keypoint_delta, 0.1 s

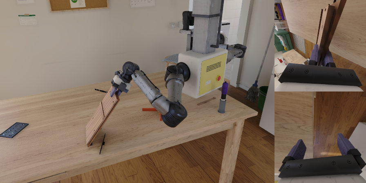R 543 648 1889, 0 100 0, 80 0 60, 94. L -151 518 1050, -59 80 -15, 77 61 18, 15. Base. Camera 763, -2 43 90, 100 4 0

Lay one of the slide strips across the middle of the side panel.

R499500500500500499500501499 L486483496487489498510507503 B500500500
